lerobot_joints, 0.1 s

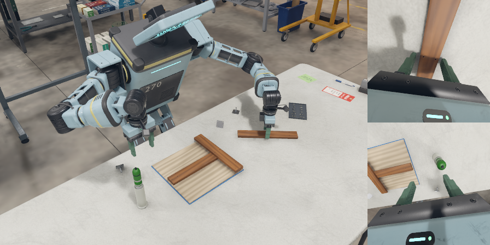R joints 115 61 -71 106 -85 108 -134, 471 -341 283, 0 0 -100, 1 -100 0, 70. L joints 77 53 -62 92 68 -87 81, 512 348 23, 0 -1 -100, 73 -68 0, 62. Torso joints 414. Base. Camera 1349 -780 1122, -65 47 -60, 61 79 -4
{"right_j1.pos": 115.2, "right_j2.pos": 61.2, "right_j3.pos": -70.8, "right_j4.pos": 106.4, "right_j5.pos": -84.8, "right_j6.pos": 107.7, "right_j7.pos": -134.4, "right_grip.pos": 64, "left_j1.pos": 77.3, "left_j2.pos": 52.6, "left_j3.pos": -61.7, "left_j4.pos": 92.3, "left_j5.pos": 67.9, "left_j6.pos": -87.1, "left_j7.pos": 81.4, "left_grip.pos": 56, "t1.pos": 413.8, "forward.pos": 0.0, "left.pos": 0.0, "turn_left.pos": 0.0}

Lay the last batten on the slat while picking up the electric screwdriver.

{"right_j1.pos": 115.3, "right_j2.pos": 61.2, "right_j3.pos": -70.8, "right_j4.pos": 106.4, "right_j5.pos": -84.7, "right_j6.pos": 107.8, "right_j7.pos": -134.4, "right_grip.pos": 64, "left_j1.pos": 77.9, "left_j2.pos": 52.6, "left_j3.pos": -63.6, "left_j4.pos": 91.7, "left_j5.pos": 67.8, "left_j6.pos": -85.4, "left_j7.pos": 81.5, "left_grip.pos": 56, "t1.pos": 413.5, "forward.pos": -0.2, "left.pos": -0.2, "turn_left.pos": 0.0}
